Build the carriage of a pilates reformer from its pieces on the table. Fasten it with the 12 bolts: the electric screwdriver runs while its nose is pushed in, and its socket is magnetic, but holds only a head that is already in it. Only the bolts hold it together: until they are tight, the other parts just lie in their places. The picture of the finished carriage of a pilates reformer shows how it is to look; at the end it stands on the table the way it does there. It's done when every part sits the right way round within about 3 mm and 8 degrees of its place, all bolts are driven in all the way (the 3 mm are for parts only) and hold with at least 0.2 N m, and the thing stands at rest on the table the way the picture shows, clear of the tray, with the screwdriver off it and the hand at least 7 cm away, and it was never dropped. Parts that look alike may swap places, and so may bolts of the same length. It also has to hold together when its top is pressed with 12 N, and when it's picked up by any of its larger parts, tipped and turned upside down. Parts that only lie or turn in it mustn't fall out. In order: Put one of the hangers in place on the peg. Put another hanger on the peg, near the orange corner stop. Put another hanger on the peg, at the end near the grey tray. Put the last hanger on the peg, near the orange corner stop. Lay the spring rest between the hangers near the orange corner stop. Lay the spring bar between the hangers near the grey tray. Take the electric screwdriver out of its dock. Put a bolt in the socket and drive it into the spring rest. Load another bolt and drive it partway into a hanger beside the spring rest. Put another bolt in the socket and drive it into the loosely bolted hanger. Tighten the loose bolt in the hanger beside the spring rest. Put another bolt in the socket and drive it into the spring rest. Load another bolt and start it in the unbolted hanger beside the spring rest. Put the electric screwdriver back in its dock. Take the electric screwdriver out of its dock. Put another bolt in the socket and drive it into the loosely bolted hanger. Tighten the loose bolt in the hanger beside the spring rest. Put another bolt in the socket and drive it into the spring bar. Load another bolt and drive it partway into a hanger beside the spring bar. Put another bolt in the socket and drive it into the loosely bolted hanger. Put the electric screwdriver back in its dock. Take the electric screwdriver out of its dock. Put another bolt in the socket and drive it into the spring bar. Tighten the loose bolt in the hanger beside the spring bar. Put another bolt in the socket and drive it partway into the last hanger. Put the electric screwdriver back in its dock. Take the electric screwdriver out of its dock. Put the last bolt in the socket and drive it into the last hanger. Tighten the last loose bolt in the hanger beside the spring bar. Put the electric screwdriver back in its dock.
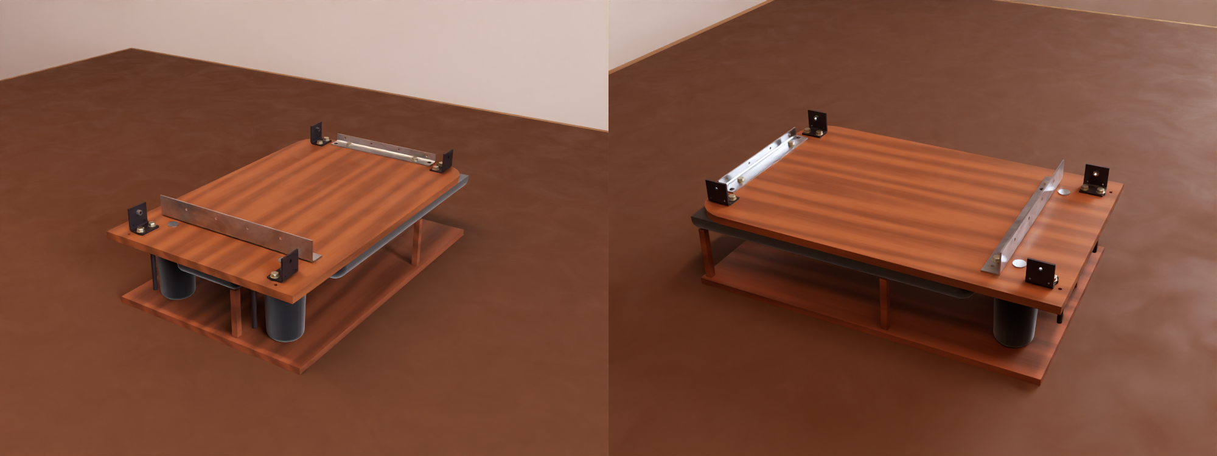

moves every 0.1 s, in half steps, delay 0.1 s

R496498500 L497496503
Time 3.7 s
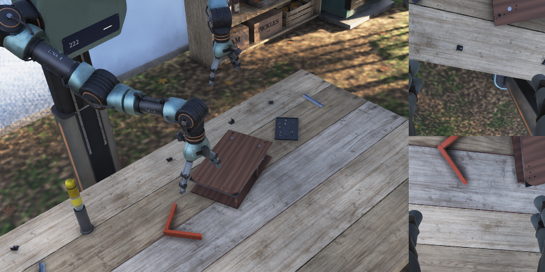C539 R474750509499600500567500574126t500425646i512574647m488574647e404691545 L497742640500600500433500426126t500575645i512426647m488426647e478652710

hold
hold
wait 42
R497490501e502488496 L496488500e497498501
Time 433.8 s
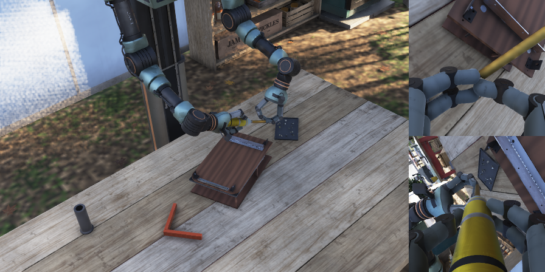C539 R510769597569546556441580506024t500478645i512519646m488519646e423711620 L535788619457583464410457506000t500505628i512495630m488495630e512711698

R498498504526518521500
R499498502526518521500
R499498502526516521500
R499496502526516521500
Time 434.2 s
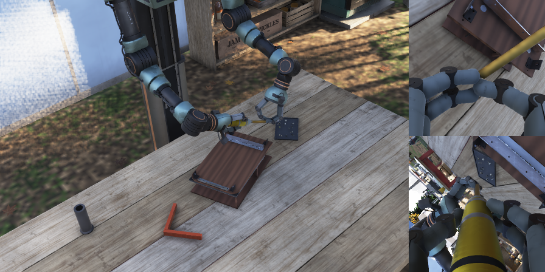C539 R510769596569547556431566530024t500478645i512519646m488519646e423711620 L535788620457583464410457506000t500505628i512495630m488495630e512711698

R499496502526518521500
R498498504526518521500
R498498504524518521500
R498496504517512516500
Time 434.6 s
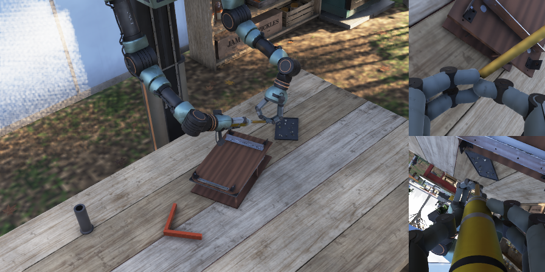C539 R510769596568547556427546551024t500478645i512519646m488519646e423711620 L535788620457583464410457506000t500505628i512495630m488495630e512711698

R497496501507504505500
R494494498494496493500
R492492494483488484500
R488488493476482479500
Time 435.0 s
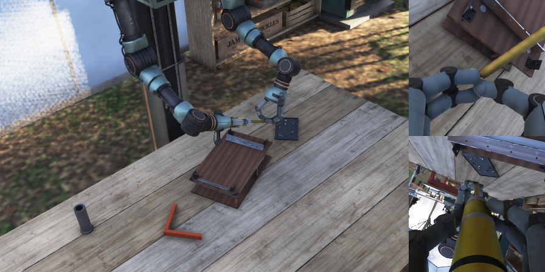C539 R510769596568547556427542554024t500478645i512519646m488519646e423711620 L535788619457583464410456506000t500505628i512495630m488495630e512711698

R485486489474482479500 Li500501500
R485488489474484479500
R487488490476484479500 Li500501500
R499498502501502503500
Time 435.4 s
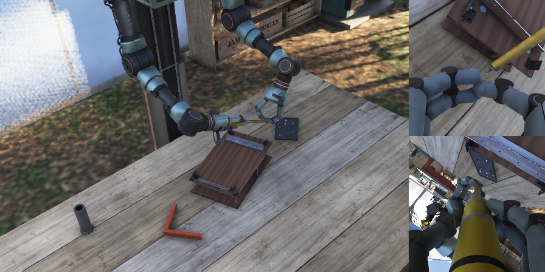C539 R507766594569546556430564532024t500478645i512519646m488519646e420711619 L535788619457583464410457506000t500505628i512496630m488495630e512711698

hold
R502498505 L499498502t500499500
hold
hold
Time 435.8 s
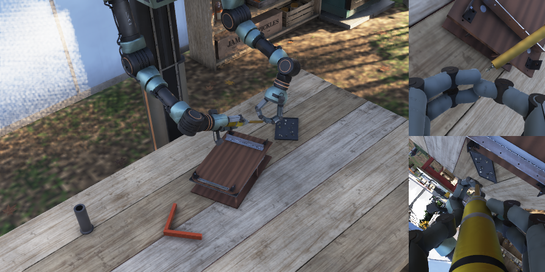C539 R507767594569547556429561536024t500478645i512519646m488519646e421711620 L535788619457583464410457506000t500505628i512496630m488495630e512711698

hold
Lm500502500
hold
Lt500499499
Lt500498499
